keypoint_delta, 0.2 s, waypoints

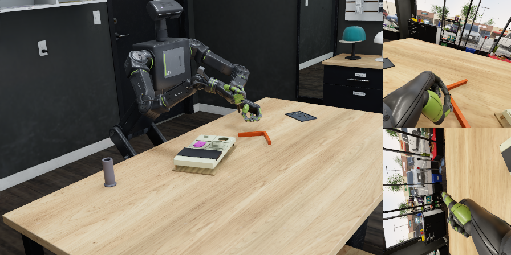R 209 436 1749, 97 -25 -6, 12 66 -74, 0, tips 66 95 80, 22 37 74, 5 32 70, -11 31 69, -28 42 74. L 250 672 1996, -11 66 -74, -98 6 20, 0, tips 18 -39 106, 19 -52 108, 7 -44 67, -10 -41 60, -21 -40 54. Base. Camera 731, -2 32 95, 100 6 0

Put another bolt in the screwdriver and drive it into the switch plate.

R500499500500502500500502500t498500500i500502494m500504494r500501495l500500499 L469500482503487488503487489t500498499i500502499m500500500r500500500l500500500
